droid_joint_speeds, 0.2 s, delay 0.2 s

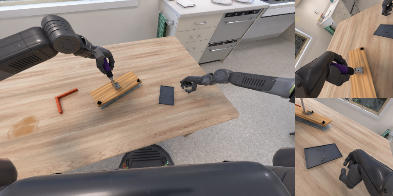R joints 96 66 -119 98 115 -25 -12, 482 -269 35, -13 28 -95, 87 49 2, 2, tips 17 35 106, 18 59 107, 6 43 74, -10 40 66, -22 39 60. L joints 98 52 -84 112 73 -70 31, 503 170 212, 2 11 -99, -86 51 4, 23, tips 15 -27 124, 24 -65 125, 7 -64 125, -10 -43 56, -22 -42 51. Torso joints 242. Base. Head -3 53. Camera 108 -5 556, 53 -4 -85, -6 -100 0

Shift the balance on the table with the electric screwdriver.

[0.00, 0.00, 0.00, 0.00, 0.00, 0.00, 0.00, 0.99, 0.000, 0.000, 0.000, 0.000, 0.000, 0.000, 0.000, 0.000, 0.000, 0.000, 0.000, 0.000, 0.000, 0.000, 0.000, 0.00, 0.00, 0.00, 0.00, 0.00, 0.00, 0.00, 0.92, 0.000, 0.000, 0.000, 0.000, 0.000, 0.000, -0.003, 0.006, -0.002, 0.000, 0.000, 0.000, 0.000, 0.000, 0.000, 0.000, 0.000, 0.000, 0.00, 0.00, 0.00]
